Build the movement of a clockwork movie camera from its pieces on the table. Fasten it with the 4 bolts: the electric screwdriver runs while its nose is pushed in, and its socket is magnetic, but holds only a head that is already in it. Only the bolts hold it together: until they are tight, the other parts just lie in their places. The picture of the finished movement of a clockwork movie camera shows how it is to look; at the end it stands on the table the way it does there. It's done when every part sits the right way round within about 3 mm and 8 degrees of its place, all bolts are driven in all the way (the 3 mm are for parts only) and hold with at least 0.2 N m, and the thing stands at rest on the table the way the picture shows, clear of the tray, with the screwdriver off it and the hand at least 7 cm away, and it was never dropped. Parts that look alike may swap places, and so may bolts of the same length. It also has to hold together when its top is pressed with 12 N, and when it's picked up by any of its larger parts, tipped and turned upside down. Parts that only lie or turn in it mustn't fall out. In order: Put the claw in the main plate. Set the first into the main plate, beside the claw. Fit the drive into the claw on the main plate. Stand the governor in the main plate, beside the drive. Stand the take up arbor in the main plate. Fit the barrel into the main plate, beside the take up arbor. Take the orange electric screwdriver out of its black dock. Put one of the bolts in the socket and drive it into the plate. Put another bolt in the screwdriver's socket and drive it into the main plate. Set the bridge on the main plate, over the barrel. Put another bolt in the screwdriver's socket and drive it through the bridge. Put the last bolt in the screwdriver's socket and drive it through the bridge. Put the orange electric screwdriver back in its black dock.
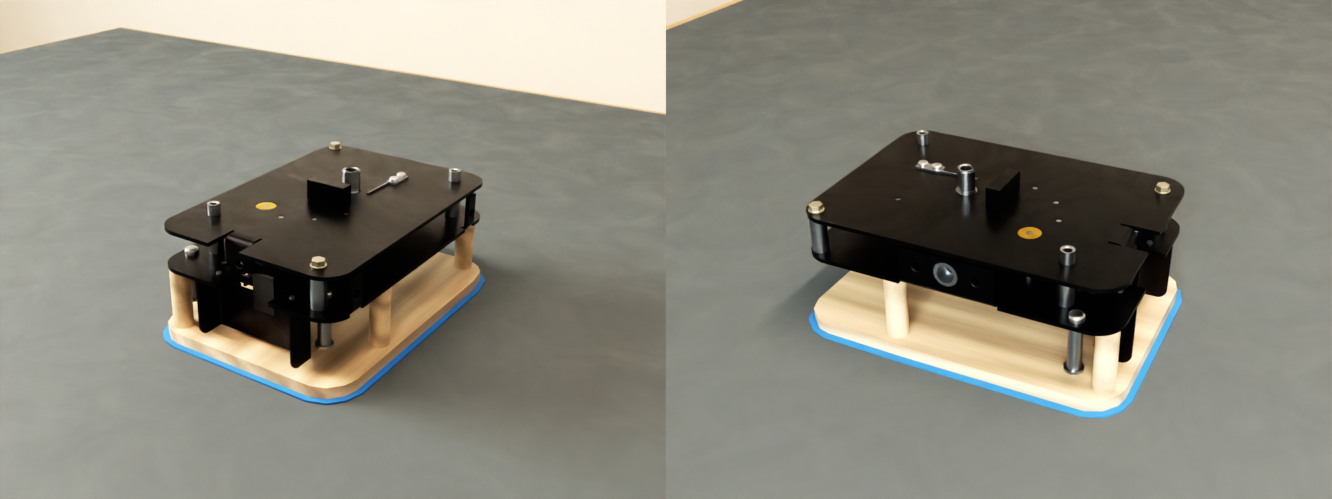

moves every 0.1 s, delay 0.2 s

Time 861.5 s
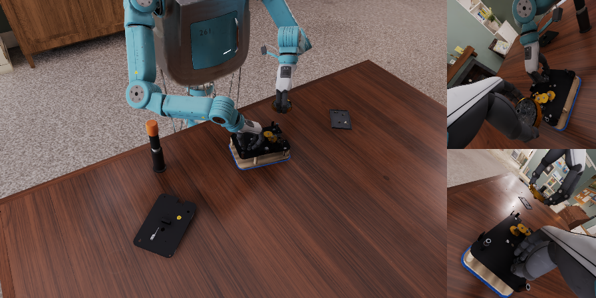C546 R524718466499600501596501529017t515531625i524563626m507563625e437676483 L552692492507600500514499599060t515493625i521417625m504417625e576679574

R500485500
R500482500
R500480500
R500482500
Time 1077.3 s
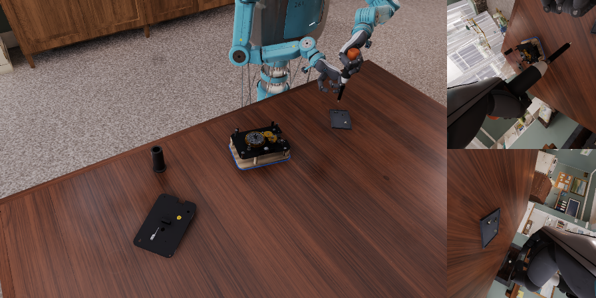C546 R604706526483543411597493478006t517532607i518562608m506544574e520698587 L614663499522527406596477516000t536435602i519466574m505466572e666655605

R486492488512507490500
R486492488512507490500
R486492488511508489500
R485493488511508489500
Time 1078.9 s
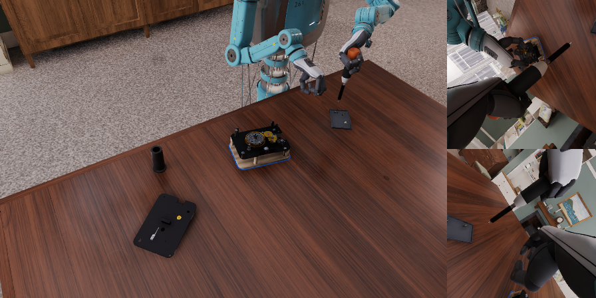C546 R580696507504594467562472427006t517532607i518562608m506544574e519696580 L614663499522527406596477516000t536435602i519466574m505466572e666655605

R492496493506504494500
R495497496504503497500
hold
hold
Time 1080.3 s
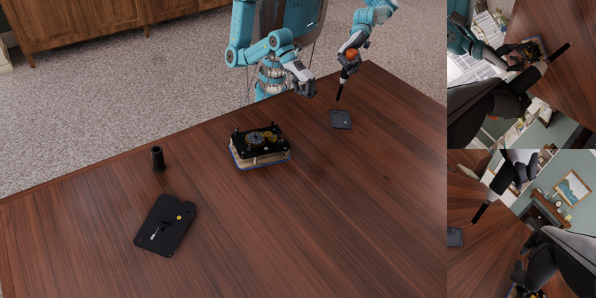C546 R571693500513597479552475419006t517532607i518562608m506544574e514696573 L609663496522527406596477516000t536435602i519466574m505466572e660655601

B500445501
R499501500 B500440502
B501438502
B501438501
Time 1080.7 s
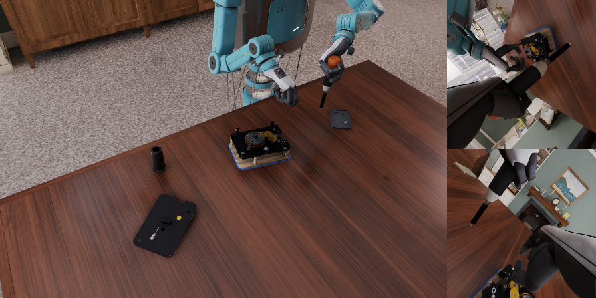C546 R551693487514597479553474419006t517532607i518562608m506544574e494696560 L589663483522527406596477516000t536435602i519466574m505466572e640655588

B500440501
B500444501
Lm501491480 B500450501
B500458501
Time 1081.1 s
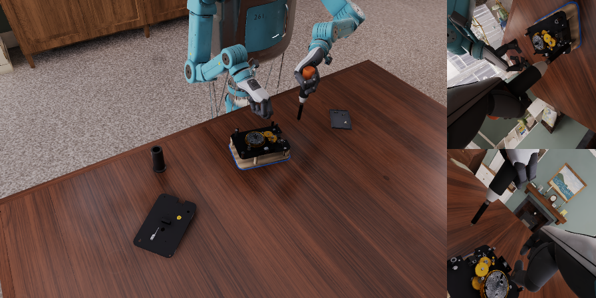C546 R529694472514597479553474419006t517532607i518562608m506544574e472696545 L566663468523527406596477517000t536435602i519466574m505466572e618655574

B500468501
B500479501
B500490500
hold
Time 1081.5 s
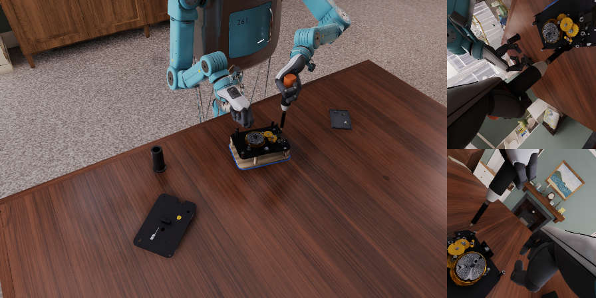C546 R516694463515597479553474419006t517532607i518562608m506544574e459696536 L554663459523527407596477517000t536435602i519466574m506466572e605655565

hold
hold
hold
hold
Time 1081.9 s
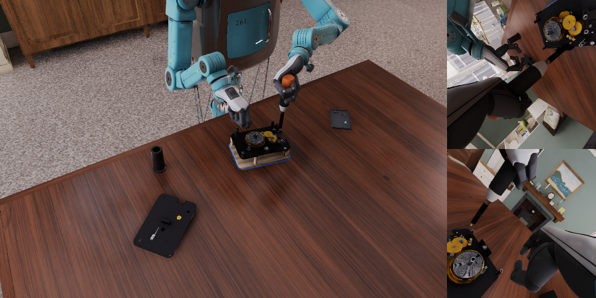C546 R516693463514597479553474419006t517532607i518562608m506544574e459696536 L554663459523527407596477517000t536435602i519466574m506466572e605655565

hold
hold
hold
hold
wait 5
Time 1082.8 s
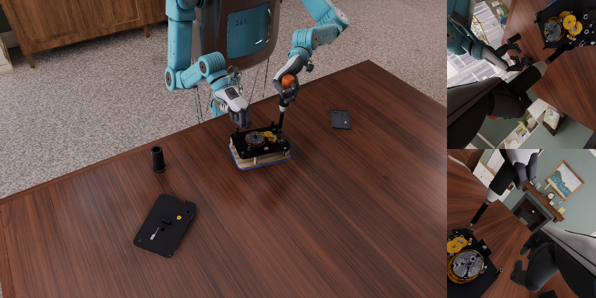C546 R516694463514597479553474419006t517532607i518562608m506544574e459696536 L554663459523527407596477517000t536435602i519466574m506466572e605655565

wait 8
Lm500492479
hold
hold
L501502501
L503505501
L503509501
L501513500500501500500m501491479
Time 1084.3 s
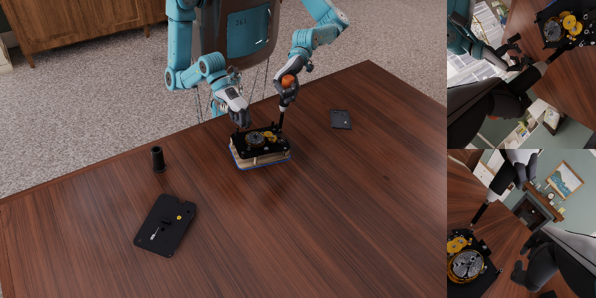C546 R516694463514597479553474419006t517532607i518562608m506544574e459696536 L554663459523527407596477517000t536435602i519466574m505466572e605655566

L500515500
L500515500
L500512501
L499509501
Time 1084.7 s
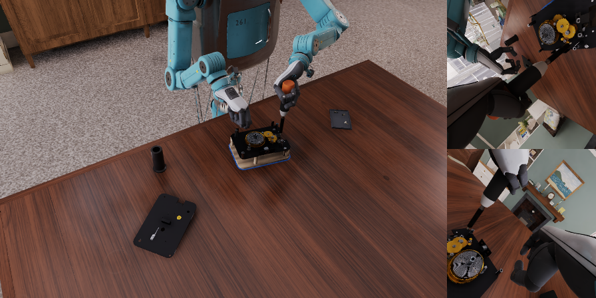C546 R516694463514597479553474419006t517532607i518562608m506544574e459696536 L555669459522527406596477516000t536435602i519466574m505466572e605658567

L500505500i502489480
hold
hold
hold
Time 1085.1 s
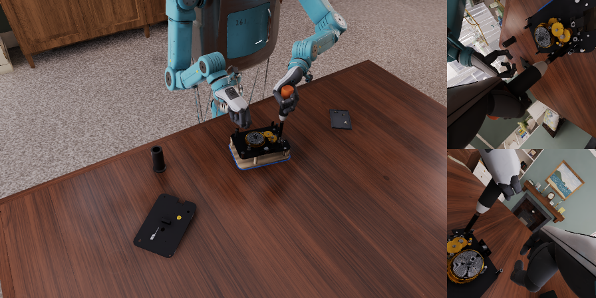C546 R516694463514597479553474419006t517532607i518562608m506544574e459696536 L555673459522527406596477516000t536435602i519466574m505466572e604659568

hold
hold
hold
hold
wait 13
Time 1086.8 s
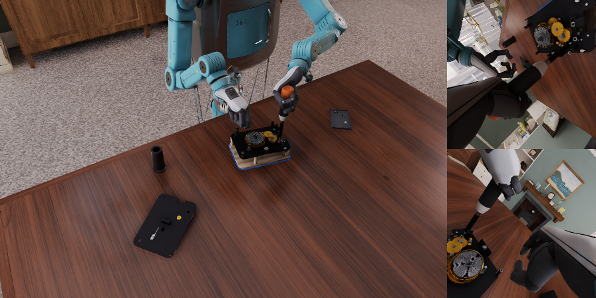C546 R516694463514597479553474419006t517532607i518562608m506544574e459696536 L555673459522527406596477516000t536435602i519466574m505466572e604659568

hold
Lm501491479
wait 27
L500500501
L500501502
L500502502
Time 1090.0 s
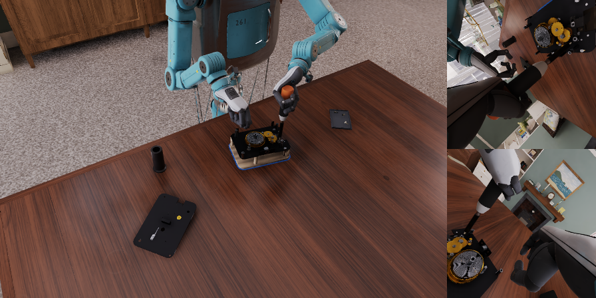C546 R516694463514597479553474419006t517532607i518562608m506544574e459696536 L555673459522527406596477516000t536435602i519466574m505466572e604659568

L500502501
L500503500
L500503500
L500503500
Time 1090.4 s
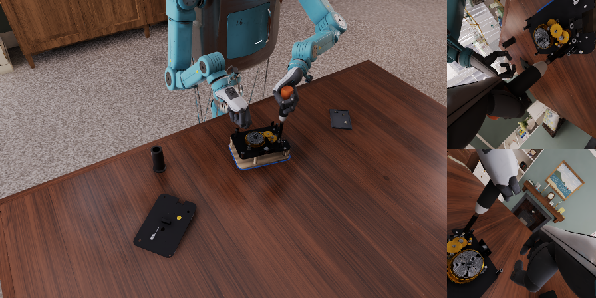C546 R516694463514597479553474419006t517532607i518562608m506544574e459696536 L555674460522527406596477516000t536435602i519466574m505466572e604660568

L500503500
L500504500
L500503501
L500502501
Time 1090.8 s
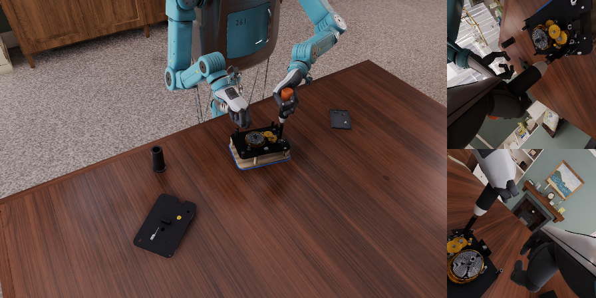C546 R516694463514597479553474419006t517532607i518562608m506544574e459696536 L555676460522527406596477516000t536435602i519466574m505466572e604661568

L500501500
L500501500
L499500501
hold
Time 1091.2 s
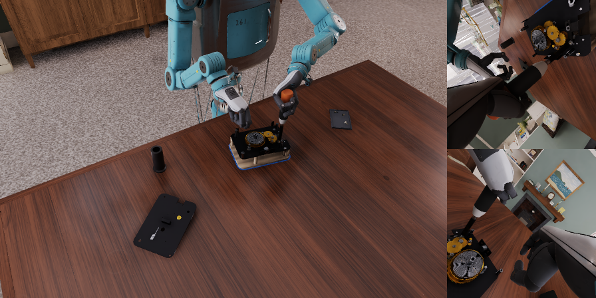C546 R516694463514597479553474419006t517532607i518562608m506544574e459696536 L555677460522527406596477516000t536435602i519466574m505466572e604661569

hold
L500500500
L500500499
hold
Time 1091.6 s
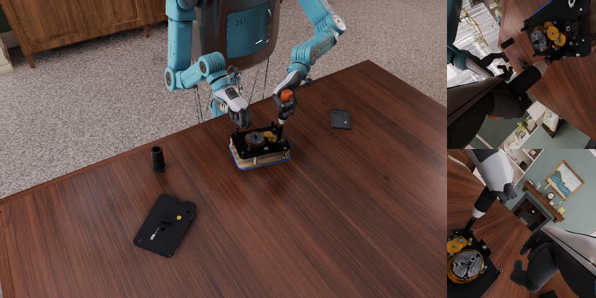C546 R516694463514597479553474419006t517532607i518562608m506544574e459696536 L555677460522527406596477516000t536435602i519466574m505466572e604661569

L500499500
L500499501
hold
L500500501
hold
L500500500
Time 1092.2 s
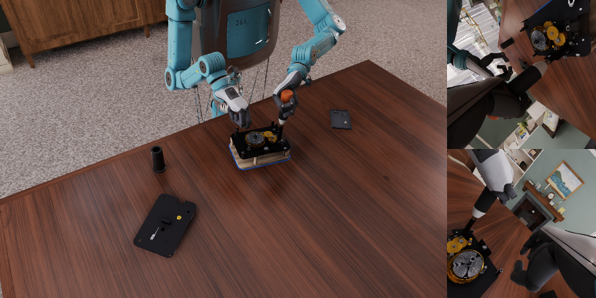C546 R516694463514597479553474419006t517532607i518562608m506544574e459696536 L555677460522527406596477516000t536435602i519466574m505466572e604661569

hold
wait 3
Le508485496
Lt497490494
hold
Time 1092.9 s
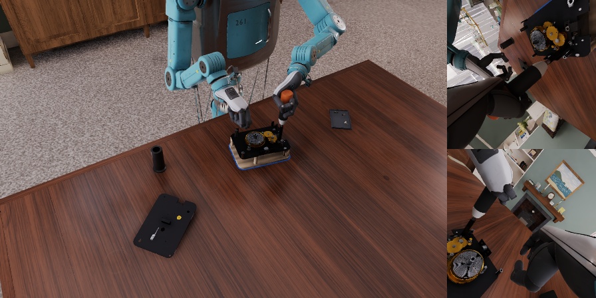C546 R516694463514597479553474419006t517532607i518562608m506544574e459696536 L555677460522527406596477516000t536435602i519466574m505466572e605659568

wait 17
Lm501491480
hold
hold
hold
hold
hold
hold
hold
hold
hold
hold
Lt498490493
hold
hold
hold
hold
hold
hold
hold
Lt497490494i502489479
hold
hold
hold
hold
hold
hold
hold
L500502500
L500504500m501491479
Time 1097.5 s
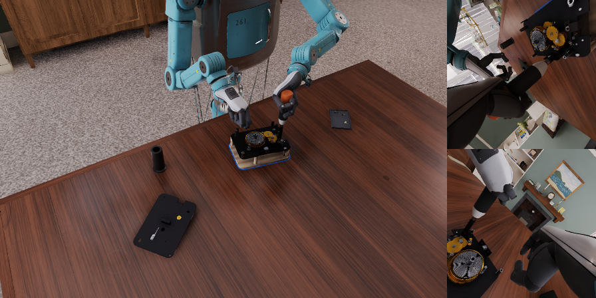C546 R516694463514597479553474419006t517532607i518562608m506544574e459696536 L555677460522527406596477516000t537435602i519466574m506466572e606658568

L499506501
L499506501
L500507501
hold
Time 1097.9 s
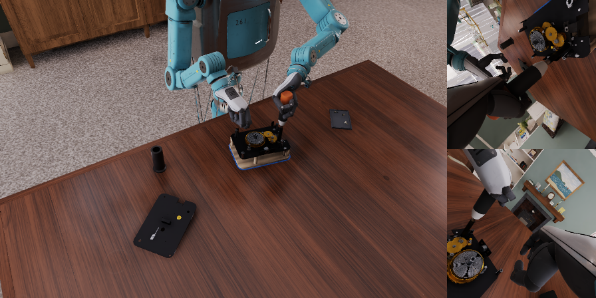C546 R516693463514597479553474419006t517532607i518562608m506544574e459696536 L555679460522527406596477516000t537435602i519466574m506466572e605659568

L501505500
L501505500
hold
L500506501
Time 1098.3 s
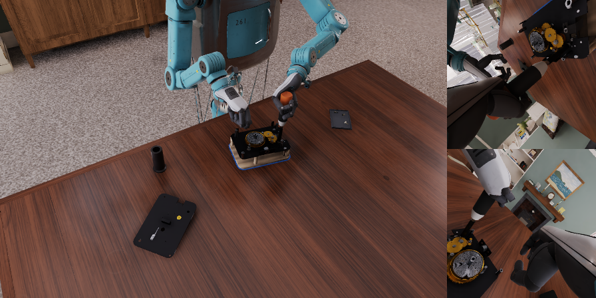C546 R516694463514597479553474419006t517532607i518562608m506544574e459696536 L555679460522527406596477516000t537435602i519466574m506466572e605658568

hold
hold
Li502488480
L501505500
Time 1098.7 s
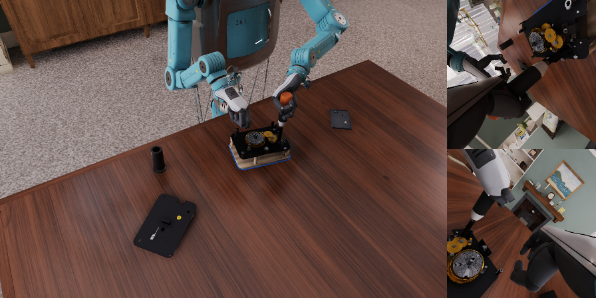C546 R516693463514597479553474419006t517532607i518562608m506544574e459696536 L555679460522527406596477516000t537435602i519466574m506466572e605659568

hold
hold
L500505501
L500506501
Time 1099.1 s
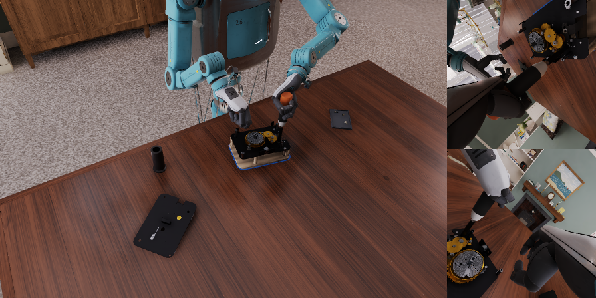C546 R516693463514597479553474419006t517532607i518562608m506544574e459696536 L555679460522527406596477516000t536435602i519466574m506466572e605659568

hold
hold
hold
hold
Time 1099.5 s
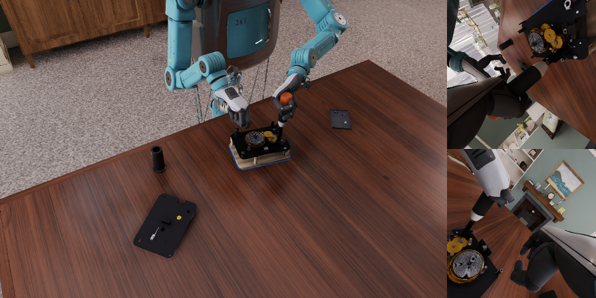C546 R516693463514597479553474419006t517532607i518562608m506544574e459696536 L555680460522527406596477516000t536435602i519466574m505466572e605659568

hold
L501506500
Lm500491480
hold
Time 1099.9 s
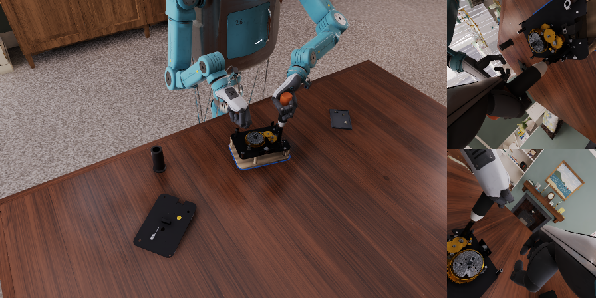C546 R516693463514597479553474419006t517532607i518562608m506544574e459696536 L555680460522527406596477516000t536435602i519466574m505466572e605659568

Lt497490494
hold
L500505501
hold
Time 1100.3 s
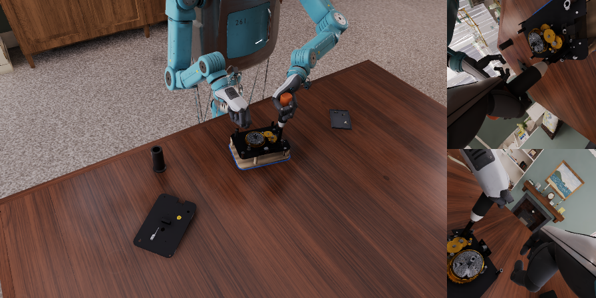C546 R516693463514597479553474419006t517532607i518562608m506544574e459696536 L555680460522527406596477516000t536435603i519466574m505466572e605659568

L501506501i503488480m501491480
L501506500
L500505500500500500500
hold
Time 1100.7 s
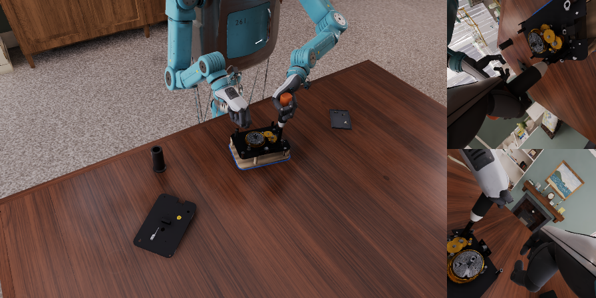C546 R516693463514597479553474419006t517532607i518562608m506544574e459696536 L555680460522527406596477516000t536436603i519466574m505466572e605659568

hold
Lm502491480
Le507487497
hold
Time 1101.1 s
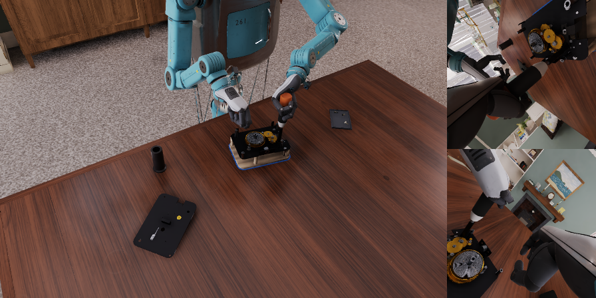C546 R516693463514597479553474419006t517532607i518562608m506544574e459696536 L555680460522527406596477516000t536436603i519466574m505466572e605659568

hold
L501503501t497490493
L501499501
L500497500
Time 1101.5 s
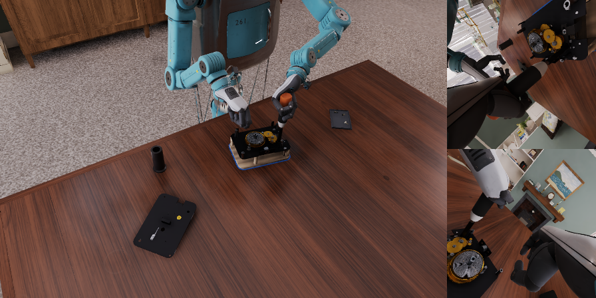C546 R516693463514597479553474419006t517532607i518562608m506544574e459696536 L555680460522527406596477516000t536435603i520466574m506466572e607655567

L500495500
L500489500
L500483500
L500484501m501491479
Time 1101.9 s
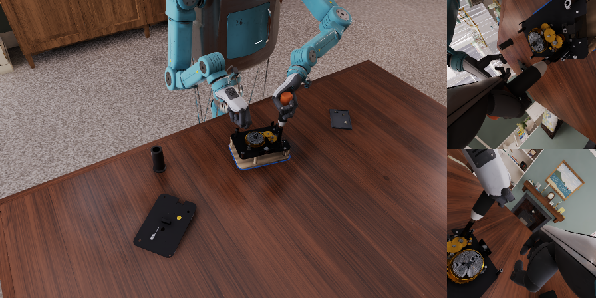C546 R516694463514597479553474419006t517532607i518562608m506544574e459696536 L555678459522527406596477516000t537435602i520466574m506466572e607654566

L500487500
L501492500
Lm500491479
hold
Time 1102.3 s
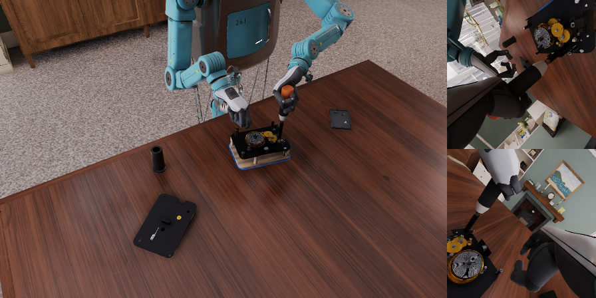C546 R516693463514597479553474419006t517532607i518562608m506544574e459696536 L555672460522527406596477516000t537435602i520466574m506466572e609651566

hold
Li502488480
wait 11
Lt498490494
Lm501491479
hold
hold
hold
hold
Lt497490494
hold
hold
hold
hold
hold
hold
hold
hold
Lt497490493
hold
hold
hold
hold
hold
hold
hold
hold
hold
Li501488481
hold
Lt496490494
hold
hold
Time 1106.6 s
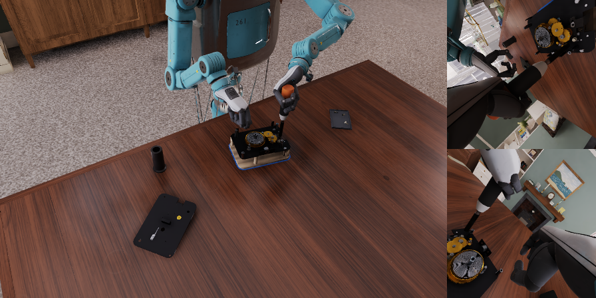C546 R516694463514597479553474419006t517532607i518562608m506544574e459696536 L555672460522527406596477516000t536435602i519466574m505466572e609651566

Li502488480
hold
hold
hold
hold
Li503488480
hold
Lm501491480
hold
Lt497490494
hold
hold
Lt498490494
hold
hold
Lt497490493
hold
hold
hold
hold
hold
hold
hold
hold
hold
hold
hold
hold
hold
hold
hold
hold
Lm501491479
hold
hold
Li502488480
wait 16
Ri500499500
R505501502501501501500t501501500 L504497503
R512502504503503501500e507500495 L510494507
R522504507505505502500t500501500e507498488 L518489513
R529506510506507503500e512496483 L525485518
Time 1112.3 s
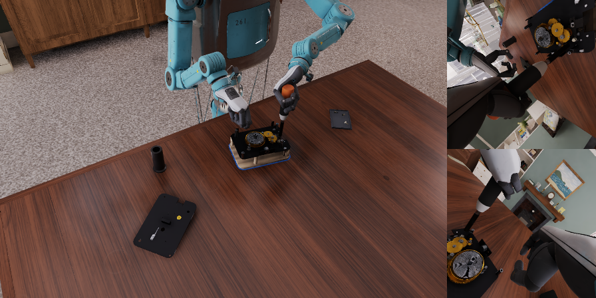C546 R518694464513597480552476418005t518532607i518561608m506544574e460696535 L556672460523527406596477516000t537435602i519466574m506466572e611650567

R536508513507509503500e521495482 L532482522
R541509514508510504500e527492479 L536482524
R543509515509510504500e529488475 L533483522
R542508515509510504500e529485474 L527486519
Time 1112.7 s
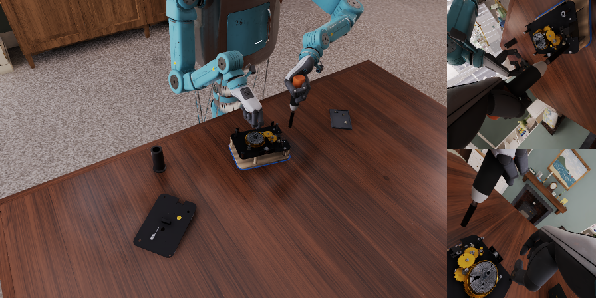C546 R531697469508599488543486411005t517533607i518561608m506544574e469693527 L568665469523527406596477517000t537435602i519466574m506466572e623645577

R536508514508509503500e527485477 L520491514
R530507511507508503500e523486481 L513494508
R522505508505506502500e518489487 L506497504
R514502505503503501500
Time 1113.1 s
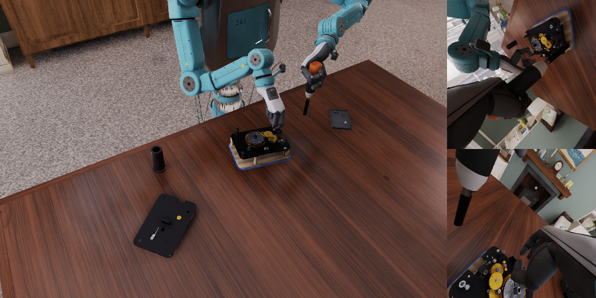C546 R548701475501600499530499405005t517533607i518561608m506544574e480687518 L579660476522527406596477516000t537435602i519466574m506466572e630640584

R506501503502501500500
R502500502
L500499500
hold
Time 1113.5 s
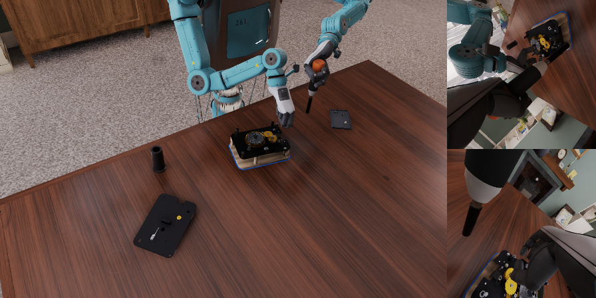C546 R553702477499600504525504403005t517533607i518561608m506544574e484685516 L580660477522527406596477516000t537435602i519466574m506466572e630639585

hold
Lm500491480
hold
Lt496490494 B500503500
Li502488481 B500511500
B500521500
B500531500
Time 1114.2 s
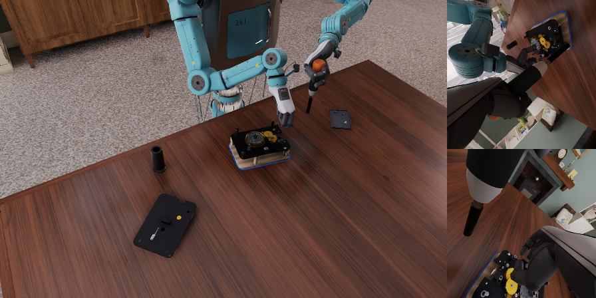C546 R554702478499600504526504403005t517533607i518561608m506544574e486686518 L580660477523527406596477516000t536435602i519466574m505466572e632639586

B500541500
B500549501
B500555501
B499560500
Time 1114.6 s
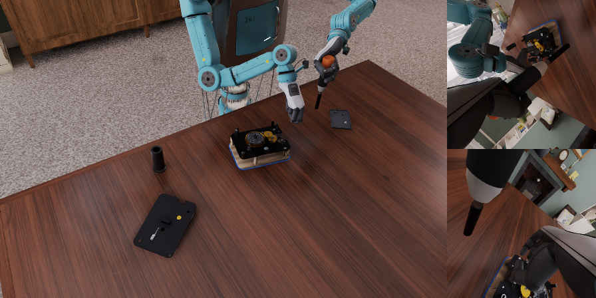C546 R566702486499600504526504403005t517533607i518561608m506544574e500686527 L593660485523527406596477516000t536435602i519466574m505466572e646639596

Lm501491479 B499563500
B500564501
B500564501
Lt497490494 B500562500
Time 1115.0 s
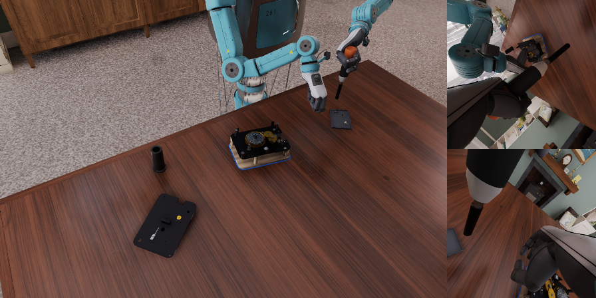C546 R589702502499600504526504403005t517533607i518561608m506544574e524686543 L616660501523527406596477517000t536435602i519466574m505466572e670639612

B500559500
B500554500
B500547500
R499500499 Lt498490493 B500539500
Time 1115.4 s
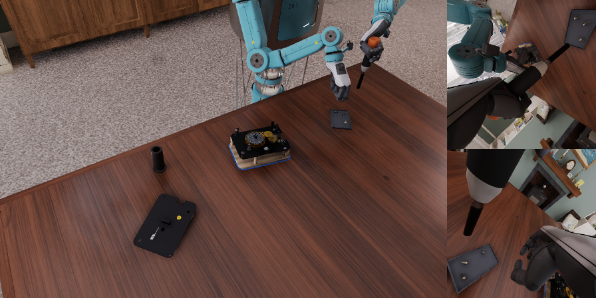C546 R613702518499600504526504403005t517533607i518561608m506544574e546686558 L640660517523527406596477517000t536435603i519466574m505466572e692639627

B500530501
B500520501
Lm502491480 B500510500
hold
